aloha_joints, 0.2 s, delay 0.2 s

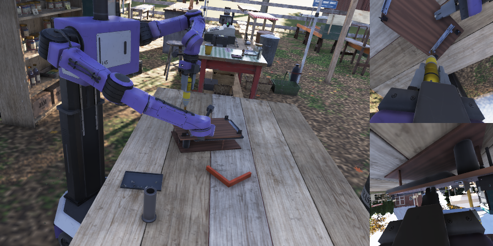R joints 69 -5 81 32 -11 -72 101, 539 149 92, -26 81 -53, -95 -31 0, 2. L joints 121 56 63 126 -48 -96 79, 400 187 257, 0 1 -100, -25 -97 -1, 34. Torso joints 778. Base. Camera 1014 -883 685, -44 78 -45, 84 53 10
[2.119, 0.983, 1.097, 2.204, -0.830, -1.677, 1.381, 0.36, 1.208, -0.080, 1.406, 0.565, -0.189, -1.251, 1.766, 0.02, 0.778, 0.000, 0.000, 0.000]

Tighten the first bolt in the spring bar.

[2.109, 0.984, 1.094, 2.201, -0.842, -1.667, 1.372, 0.00, 1.206, -0.089, 1.407, 0.549, -0.187, -1.260, 1.765, 0.00, 0.777, 0.000, 0.000, 0.000]
